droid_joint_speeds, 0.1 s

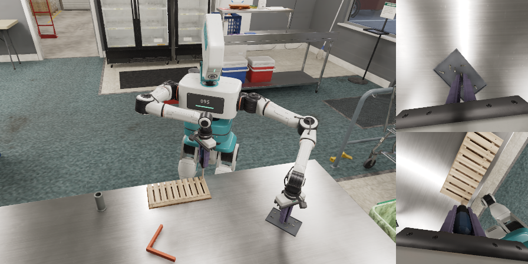R joints 101 4 -97 104 -81 82 138, 333 54 150, 0 0 -100, -64 -77 0, 30. L joints 85 69 -105 80 -88 70 48, 460 488 15, 0 0 -100, 60 -80 0, 9. Torso joints 328. Base. Camera 1360 302 1035, -80 -22 -55, -28 96 3

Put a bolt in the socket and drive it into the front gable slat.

[-0.01, 0.00, -0.01, 0.01, -0.01, -0.01, 0.01, 1.00, -0.02, -0.02, 0.00, -0.03, 0.01, -0.01, -0.01, 1.00, 0.000, 0.000, 0.000, 0.00]
